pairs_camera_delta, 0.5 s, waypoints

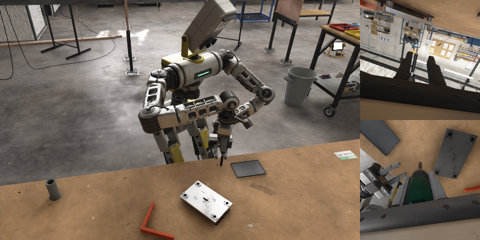R 179 102 1084, 1 83 56, -30 54 -79, 35. L 187 165 1219, -8 66 -75, 100 6 -5, 30. Base. Camera 925, 2 -82 -57

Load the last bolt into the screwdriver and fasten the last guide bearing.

R: position x=+20 y=+90 z=-69 rotation rx=-0.3 ry=+0.1 rz=+0.0 grip=-10 | L: position x=+42 y=-71 z=+26 rotation rx=-0.3 ry=+0.0 rz=+0.1 grip=+18 | base forward=+0 left=+0 turn_left=+0.0
